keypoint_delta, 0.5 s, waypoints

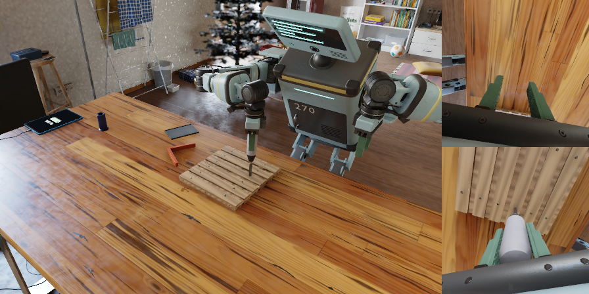R 120 644 1057, 1 100 0, 15 0 99, 37. L 443 551 879, 0 100 1, -63 1 -77, 41. Base. Camera 818, 0 53 85, 100 -1 0

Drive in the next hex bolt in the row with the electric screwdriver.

R500504500502500510498500490 L501499499498501502498501502 B500500500
